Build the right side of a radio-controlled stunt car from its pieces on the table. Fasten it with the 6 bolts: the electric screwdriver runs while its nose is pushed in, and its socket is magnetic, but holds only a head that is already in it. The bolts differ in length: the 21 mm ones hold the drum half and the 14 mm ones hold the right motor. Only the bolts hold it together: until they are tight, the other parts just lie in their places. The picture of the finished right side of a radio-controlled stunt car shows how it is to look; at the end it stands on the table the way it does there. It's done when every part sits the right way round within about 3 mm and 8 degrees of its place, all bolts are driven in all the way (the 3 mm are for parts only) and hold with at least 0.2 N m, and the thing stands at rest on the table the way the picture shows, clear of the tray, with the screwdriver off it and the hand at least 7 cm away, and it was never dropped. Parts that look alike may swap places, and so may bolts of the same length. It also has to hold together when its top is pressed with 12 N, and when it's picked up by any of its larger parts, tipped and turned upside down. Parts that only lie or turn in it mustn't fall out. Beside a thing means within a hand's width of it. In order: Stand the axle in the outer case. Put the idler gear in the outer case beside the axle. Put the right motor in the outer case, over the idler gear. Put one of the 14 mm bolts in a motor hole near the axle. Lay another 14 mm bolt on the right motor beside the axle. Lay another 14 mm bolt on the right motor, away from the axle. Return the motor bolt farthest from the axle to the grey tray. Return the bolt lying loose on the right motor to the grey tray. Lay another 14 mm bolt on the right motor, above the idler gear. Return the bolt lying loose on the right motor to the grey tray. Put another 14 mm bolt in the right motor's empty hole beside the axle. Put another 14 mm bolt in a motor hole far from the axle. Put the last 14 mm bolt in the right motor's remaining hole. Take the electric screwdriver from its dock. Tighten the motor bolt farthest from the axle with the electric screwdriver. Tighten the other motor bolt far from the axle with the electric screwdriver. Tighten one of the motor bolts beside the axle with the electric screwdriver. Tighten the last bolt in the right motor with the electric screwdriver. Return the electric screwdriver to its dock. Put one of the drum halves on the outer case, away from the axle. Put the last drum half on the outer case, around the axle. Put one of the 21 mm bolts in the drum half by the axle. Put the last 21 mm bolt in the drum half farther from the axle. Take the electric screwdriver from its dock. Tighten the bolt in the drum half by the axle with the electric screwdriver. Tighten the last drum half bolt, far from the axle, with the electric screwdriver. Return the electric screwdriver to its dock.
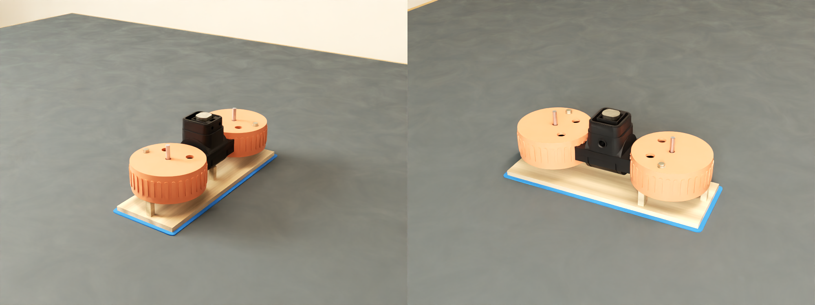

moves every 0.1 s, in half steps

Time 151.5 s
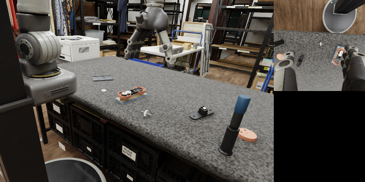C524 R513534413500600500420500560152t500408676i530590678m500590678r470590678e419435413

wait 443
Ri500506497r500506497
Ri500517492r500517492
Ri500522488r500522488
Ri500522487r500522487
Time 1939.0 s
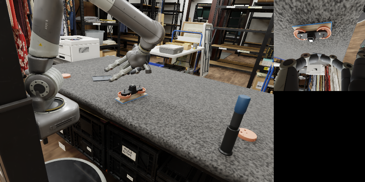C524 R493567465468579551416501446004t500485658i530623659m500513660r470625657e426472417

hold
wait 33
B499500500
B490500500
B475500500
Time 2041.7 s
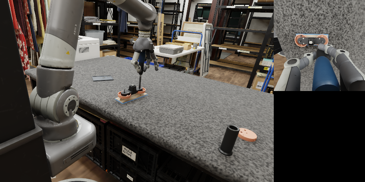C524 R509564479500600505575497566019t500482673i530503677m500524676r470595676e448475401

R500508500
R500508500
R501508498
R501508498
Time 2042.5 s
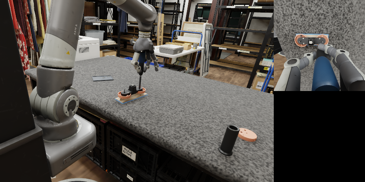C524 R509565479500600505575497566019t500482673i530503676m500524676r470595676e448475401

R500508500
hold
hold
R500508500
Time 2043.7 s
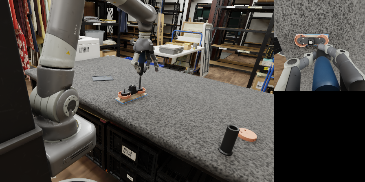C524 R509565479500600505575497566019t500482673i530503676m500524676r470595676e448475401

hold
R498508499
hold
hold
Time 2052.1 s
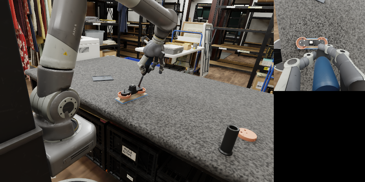C524 R515564473478593530576497564019t500482674i530503677m500525677r470595676e453474395

R481492517491500491500
R483494518492500493500
R490496510496500495500
R495500504
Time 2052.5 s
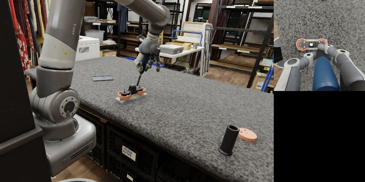C524 R511563476483595525576497565019t500482674i530504676m500525677r470595676e450474395

hold
R500500500
Ri500499500
hold
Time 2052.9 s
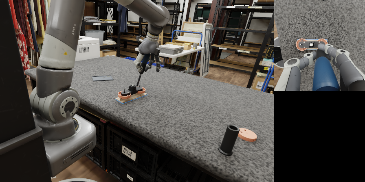C524 R511564476483595525576496565019t500482674i530504676m500525677r470595676e450474395

hold
hold
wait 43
R500498500
R498500504498502499500
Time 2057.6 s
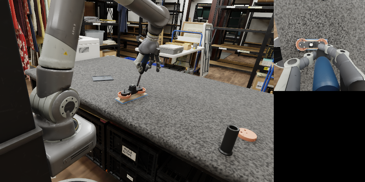C524 R511564476483595525576497564019t500482674i530504677m500525677r470595676e450474395

R495500504
R492502507
R493502505
R495504504
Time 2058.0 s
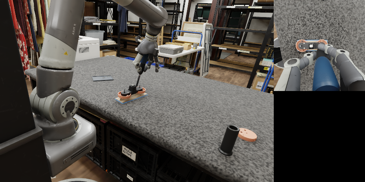C524 R510564477484596524577497564019t500482674i530504677m500525677r470595676e450474396

R496502503
R499500502
R500498500
hold
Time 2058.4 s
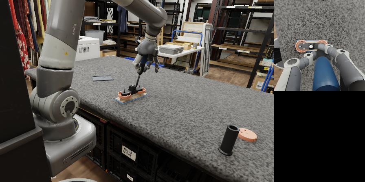C524 R509565478484596524577497564019t500482674i530504677m500525677r470595676e450474396

R498498499
hold
R497500501
hold
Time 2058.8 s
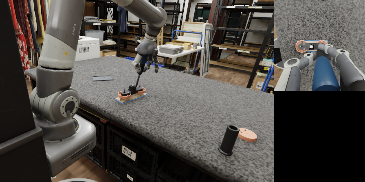C524 R509565478484596525577497564019t500482674i530504677m500525677r470595676e450474396

R499500502498500499500
R498500504
R493498508494500494500
R486496513488500489500
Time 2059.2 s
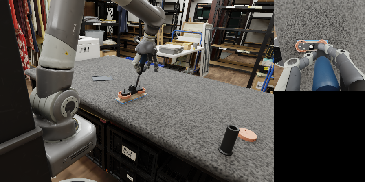C524 R508565479487597521577497564019t500482674i530504677m500525677r470595676e450474397

R480494519483500486500
R480494523477500483500
R483494523479500484500
R486496517486500488500
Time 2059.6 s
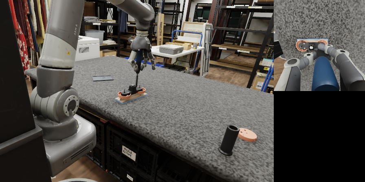C524 R505564483498600507577497564019t500482674i530504677m500525677r470595676e448475401

R493496508493500492500
R498498504497500496500
R500498500
hold
hold
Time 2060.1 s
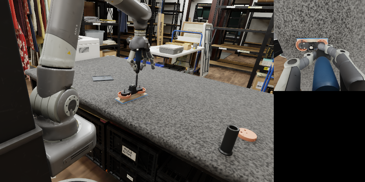C524 R504564484501600505577496564019t500482674i530504677m500525677r470595676e447475402

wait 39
R500500500
R500502500
R500504500
R500506500
R500508500
R500510500
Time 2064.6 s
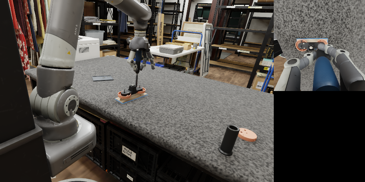C524 R504564484501600505577496564019t500482674i530504677m500525677r470595676e447475402

hold
hold
hold
R498508499
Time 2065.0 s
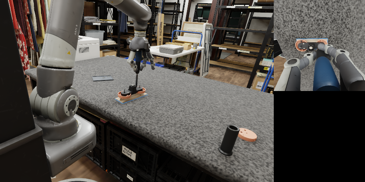C524 R504565484501600505576496564019t500482673i530504677m500525677r470595676e447475402

hold
R500508500m500471487
hold
hold
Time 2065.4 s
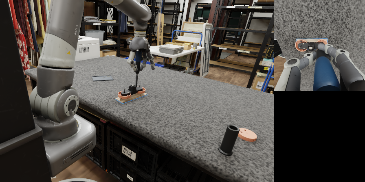C524 R504565484501600505576496564019t500482673i530504677m500525676r470595676e447475402

R500508500t500519491
hold
hold
R498508499
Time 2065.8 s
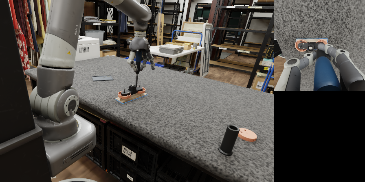C524 R504565484501600505576496564019t500482673i530504677m500525676r470595676e447475402

R498510499
hold
hold
hold
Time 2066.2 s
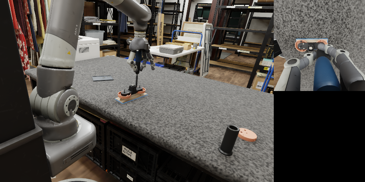C524 R504565484501600505576496564019t500482673i530504677m500525676r470595676e447475402

R501510498
hold
hold
hold
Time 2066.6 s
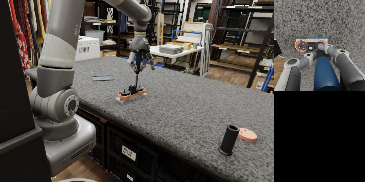C524 R504565484501600505576496564019t500482673i530504676m500525676r470595676e447475402

hold
hold
hold
hold
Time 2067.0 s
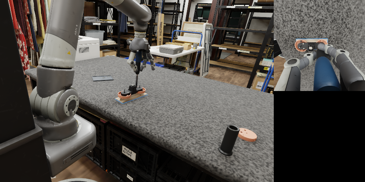C524 R504566484501600505576496564019t500482673i530504676m500525676r470595676e447476402

R498510499
hold
hold
R500508500
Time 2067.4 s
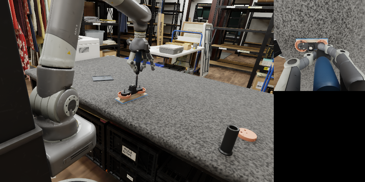C524 R504566484501600505576496564019t500482673i530504676m500525676r470595676e447475402

hold
hold
hold
hold
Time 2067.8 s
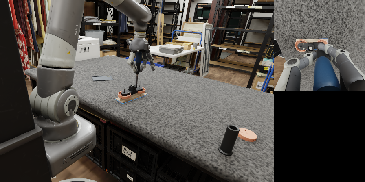C524 R504566484501600505576496564019t500482673i530504676m500525676r470595676e447476402

hold
hold
hold
hold
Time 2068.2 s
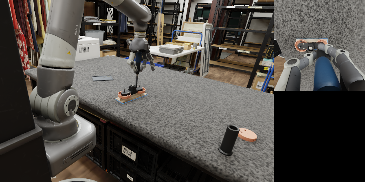C524 R504566484501600505576496565019t500482673i530504676m500525676r470595676e447476402

hold
hold
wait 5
R500504500
R504502497501500503500
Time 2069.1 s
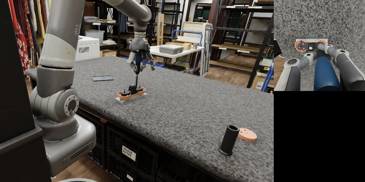C524 R504566484501600505576496564019t500482673i530504677m500525676r470595676e447476402

R508500489507500508500
R516502479515500515500
R523506471523500520500
R527510467526500523500
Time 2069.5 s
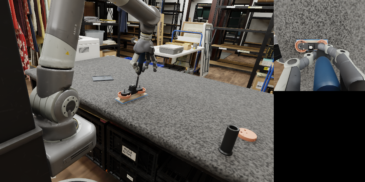C524 R508566480489598518577497564019t500482673i530504677m500525676r470595676e449475398

R525512466528500524500
R524512470525500521500
R516502479519502515500
R510492490512502511500
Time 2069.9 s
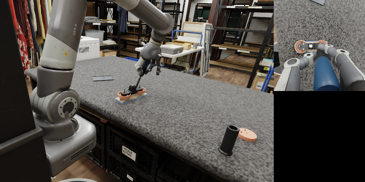C524 R512567475476591534578497563019t500482673i530504677m500525677r470595676e453474395

R506486494
R502490496
hold
R500496500
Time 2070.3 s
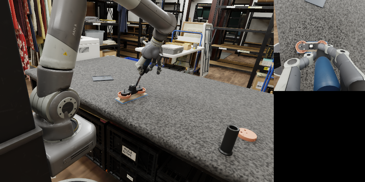C524 R512566474475590535578497563019t500482673i530504677m500525677r470595676e453474395

hold
hold
hold
hold
hold
hold
Ri500498499
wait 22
Ri500499500
hold
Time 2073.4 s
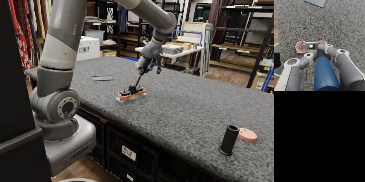C524 R512566475475590535578497563019t500482673i530504677m500525677r470595676e453474395

hold
hold
Ri500498499
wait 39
R500496500
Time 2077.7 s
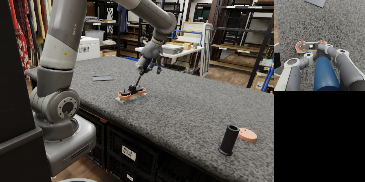C524 R512566475475590535578497563019t500482673i530504677m500525677r470595676e453474395

R498492499
R499488497
R503482495
R511478488
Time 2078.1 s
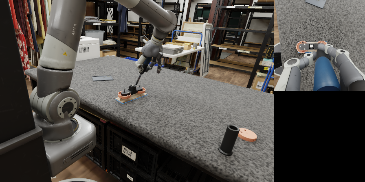C524 R512563474475590535578497563019t500482673i530504677m500525677r470595676e453474394

R516474479498500499500
R524470465496500498500
R531466456496502495500
R541466442494502494500
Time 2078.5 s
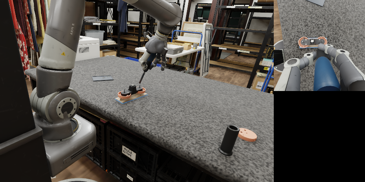C524 R518557467477591534578497562019t500482673i530504677m500525677r470595676e452474392

R547468430493502496500
R553470424493502496500
R556472423494502494500
R556474423492502493500
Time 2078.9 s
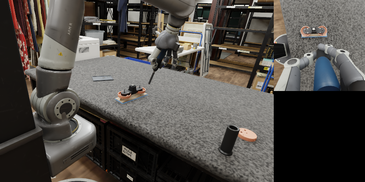C524 R529551451481593530579496561019t500482673i530504677m500525677r470595676e453473389

R557478422491502495500
R555480421491502495500
R554480418491504495500
R554480418492504493500
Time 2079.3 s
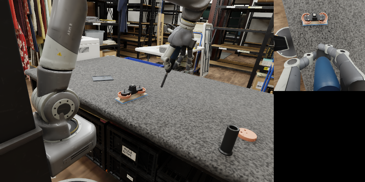C524 R541546433485596525580497560019t500482673i530504677m500525677r470595676e457474388

R557484422492502493500
R558484423491502495500
R560486419491502495500
R559488418492502493500e535512510
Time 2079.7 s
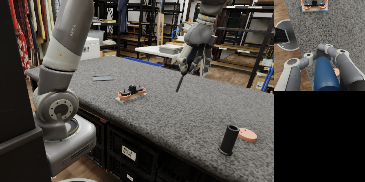C524 R555543415490598519581497558019t500482673i530504677m500525677r470595676e463476389

R558488420492504493500
R557488422492504493500
R558490420492502493500
R558492420491502495500
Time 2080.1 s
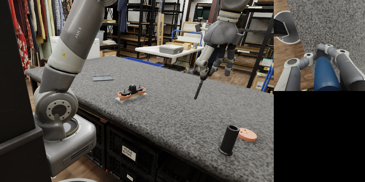C524 R568541397494599514582497557019t500482673i530504677m500525677r470595676e472479390

R558496420491504495500
R557502422492504493500
R554504422492502493500
R546506432492502493500
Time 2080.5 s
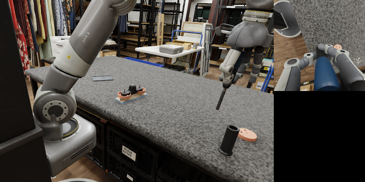C524 R580541379498600508583497555019t500482673i530504677m500525677r470595676e484485388

R540508444494502494500
R528508458496502495500t500518492
R519510469
R511508481
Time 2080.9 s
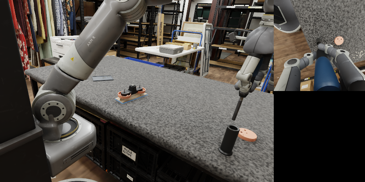C524 R587543369500600505584497554019t500482673i530504677m500525677r470595676e491489386

R505504491498500499500
R501502498
hold
hold
